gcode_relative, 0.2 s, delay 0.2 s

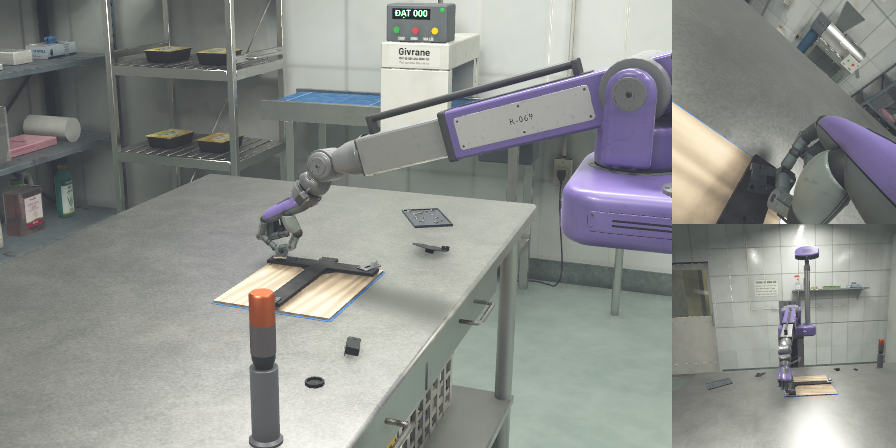R 779 -87 24, 0 0 -100, 100 -6 0, 0, tips 18 37 104, 20 56 104, 7 33 74, -8 29 68, -16 31 60. Base. Camera -64 1637 652, 36 -89 -28, -93 -38 -1

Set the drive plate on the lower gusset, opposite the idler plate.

G91 G1 X-1.2 Y1.5 Z-1.9 A0.4 B0.2 C0.4 S0.0
